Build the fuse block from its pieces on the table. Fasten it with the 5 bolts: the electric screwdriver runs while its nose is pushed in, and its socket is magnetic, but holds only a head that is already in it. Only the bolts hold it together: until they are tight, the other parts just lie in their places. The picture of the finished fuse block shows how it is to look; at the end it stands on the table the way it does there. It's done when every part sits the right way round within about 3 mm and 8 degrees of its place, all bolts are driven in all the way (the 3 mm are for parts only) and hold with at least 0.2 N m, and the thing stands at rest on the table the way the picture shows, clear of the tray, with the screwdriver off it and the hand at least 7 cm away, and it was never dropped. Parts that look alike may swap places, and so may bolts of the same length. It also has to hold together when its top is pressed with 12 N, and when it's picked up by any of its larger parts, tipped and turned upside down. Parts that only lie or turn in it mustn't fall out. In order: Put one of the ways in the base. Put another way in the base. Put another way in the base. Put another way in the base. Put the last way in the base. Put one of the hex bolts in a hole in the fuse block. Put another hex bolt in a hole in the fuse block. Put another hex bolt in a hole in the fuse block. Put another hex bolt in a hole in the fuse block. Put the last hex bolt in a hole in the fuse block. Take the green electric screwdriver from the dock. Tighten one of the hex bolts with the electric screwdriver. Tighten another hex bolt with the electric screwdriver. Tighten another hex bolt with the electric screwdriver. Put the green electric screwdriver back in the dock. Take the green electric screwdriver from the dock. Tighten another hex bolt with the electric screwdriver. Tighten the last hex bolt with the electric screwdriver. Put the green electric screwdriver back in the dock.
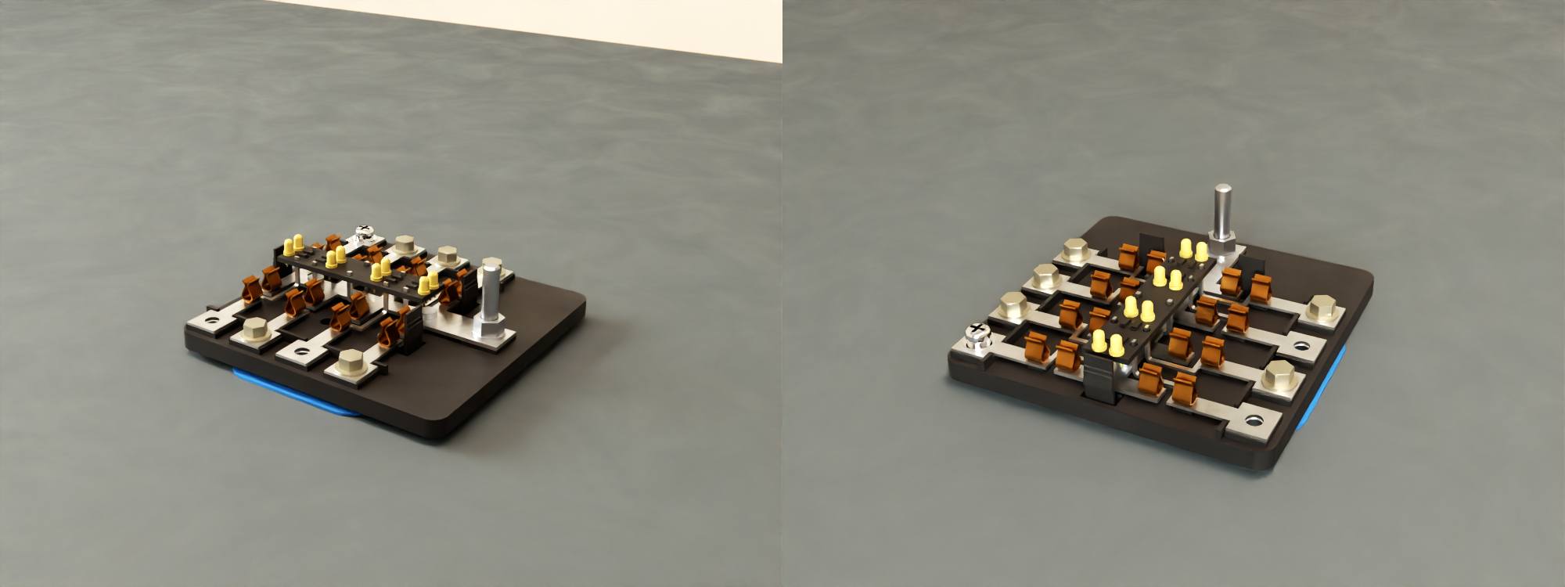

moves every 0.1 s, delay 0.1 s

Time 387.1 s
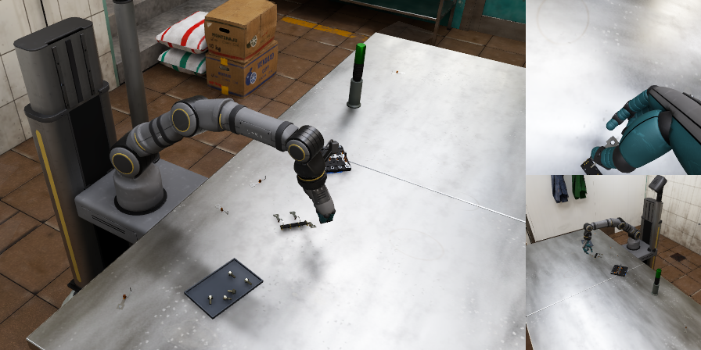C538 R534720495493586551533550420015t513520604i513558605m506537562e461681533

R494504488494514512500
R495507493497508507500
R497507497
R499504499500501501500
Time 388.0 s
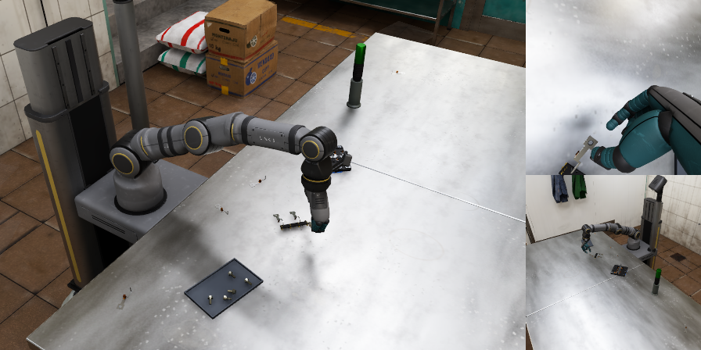C538 R532722490489588547513548413015t513520604i513558605m506537562e465688530

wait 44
R499502501500499500500
R499505503500497500500
R499508506
R499510507500497500500
R499510507
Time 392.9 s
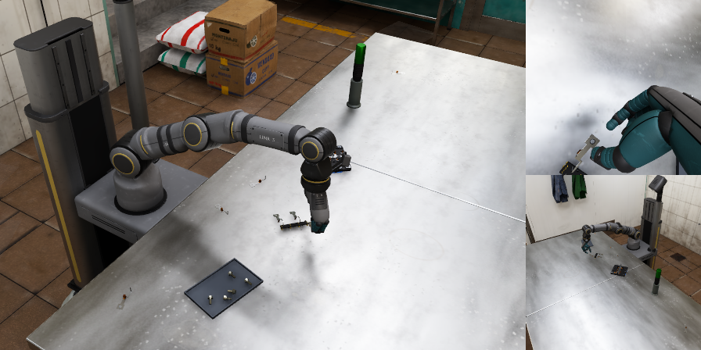C538 R531723491488588546514548413015t513520604i513558605m506537562e464686532

R499510506
R499509505500499500500
R499509505
R499506503
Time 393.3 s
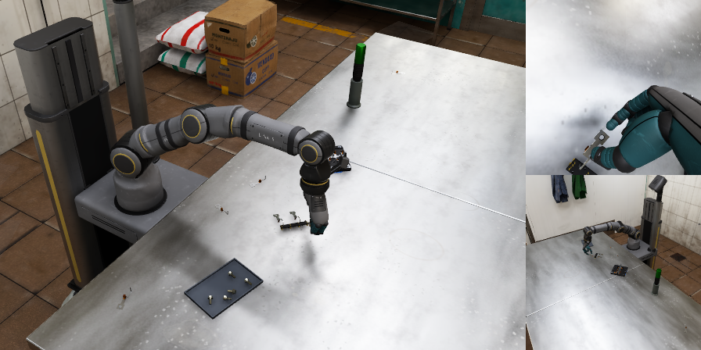C538 R531727494487588546516548414015t513520604i513558605m506537562e463682535

hold
hold
hold
hold
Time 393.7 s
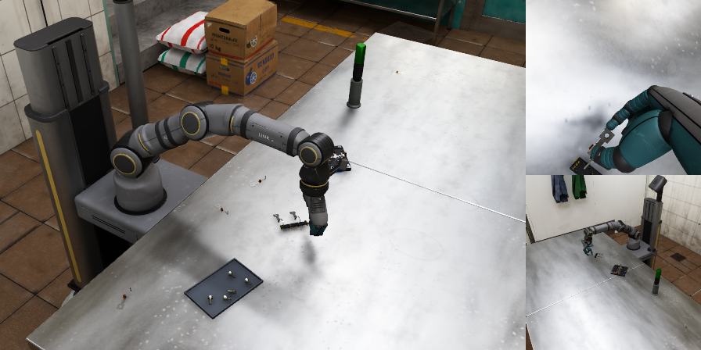C538 R531728494487588546516548414015t513520604i513558605m506537562e463682536

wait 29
Rt500505500i500496500
Ri500495500
Rt500505500i500495500
Rt500504500i500495500
Rt500504500i500495500
Rt500504500i500495500
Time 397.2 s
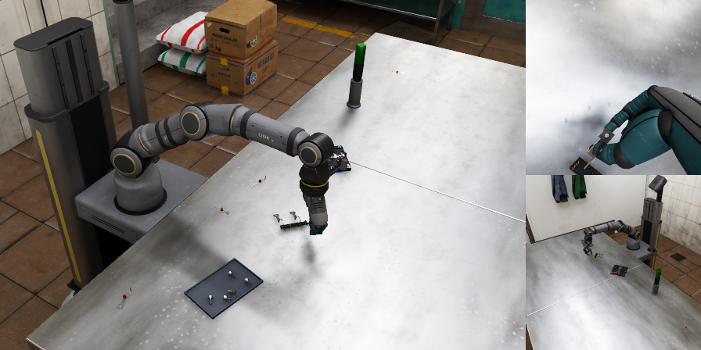C538 R531728494487588546516548414006t513526604i513552606m506537562e463682536

Rt500504500i501494500
Rt500504500i501494500
Rt500504500i501494500
Rt499504500i500495499
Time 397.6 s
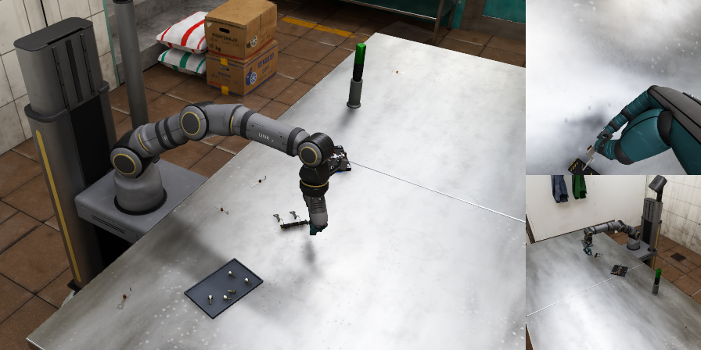C538 R531728494487588546516548414000t513530605i514547606m506537562e463682536

Rt500502499i500497499
Rm500500499
hold
Rm500500498
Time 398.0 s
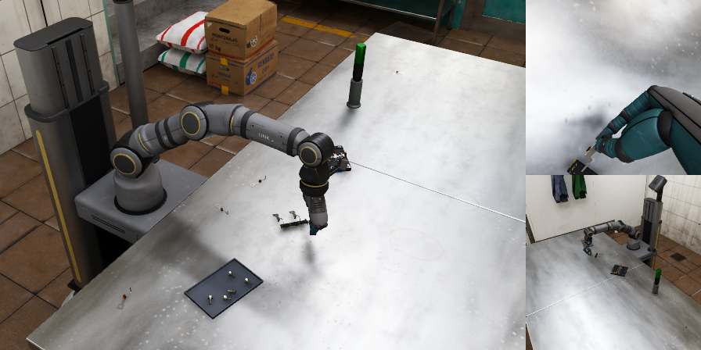C538 R531728494487588546516548414000t513530605i514545606m506537562e463682536

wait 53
R499499500
R499495502500499500500
R499489504499497500500
R499484507
